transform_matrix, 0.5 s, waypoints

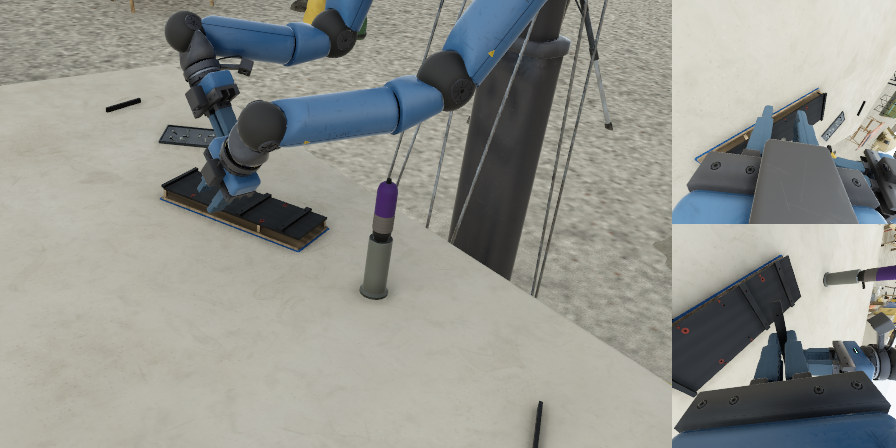R 502 -116 144, -7 67 -74, -9 73 68, 10. L 591 -33 95, 2 -60 -80, 2 -80 60, 30. Base. Camera 1216 1036 735, -57 -67 -48, -79 60 9
right matrix: -0.993 -0.091 -0.075 0.502 -0.118 0.730 0.673 -0.116 -0.007 0.677 -0.736 0.144; gripper: 0.010
left matrix: 1.000 0.019 0.021 0.591 0.028 -0.798 -0.602 -0.033 0.006 0.603 -0.798 0.095; gripper: 0.030
base: 0.000 0.000 0.000

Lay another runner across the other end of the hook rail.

right matrix: -0.937 -0.347 -0.036 0.516 -0.349 0.931 0.109 -0.173 -0.005 0.114 -0.993 0.075; gripper: 0.000
left matrix: 0.988 0.134 0.075 0.601 0.153 -0.868 -0.473 0.090 0.002 0.479 -0.878 0.094
